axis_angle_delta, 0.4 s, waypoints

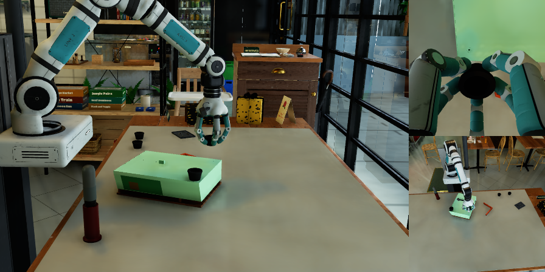R 570 192 159, 0 0 -100, -31 95 0, 35, tips 0 -25 145, 24 -8 145, 15 20 146, -15 20 145, -24 -8 145. Base. Camera 534 -1257 573, 1 96 -27, 100 0 2

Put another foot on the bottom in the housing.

position: 0.7 -1.7 0.0; rotation: -0.93 -0.37 0.03 0.4; gripper: 2.0; thumb: 0.0 1.1 -0.6; index: -1.5 0.5 -0.8; middle: -0.9 -1.4 -0.7; ring: 0.9 -1.3 -0.7; little: 1.5 0.4 -0.7
base: 0.0 0.0 0.0
